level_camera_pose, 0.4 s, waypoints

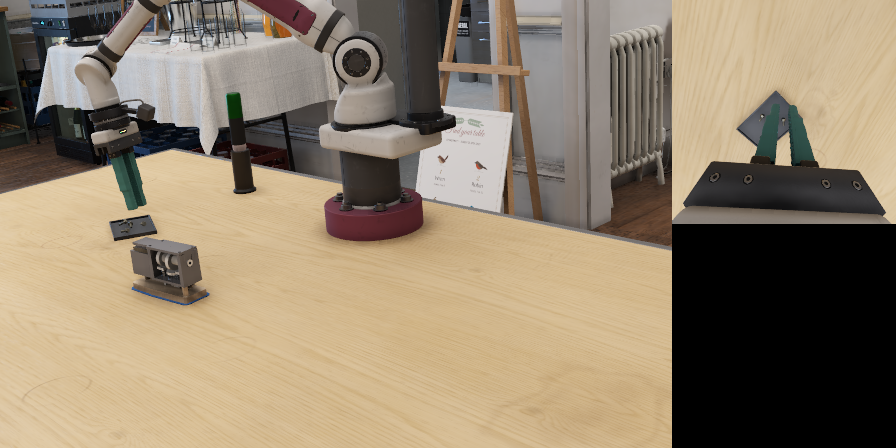R -403 440 1632, 15 99 -8, -52 1 -86, 13. Camera 505, -3 30 95, 100 9 0
R399610658515599492448501414013

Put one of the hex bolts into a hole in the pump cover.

R398615668515599499420512441013
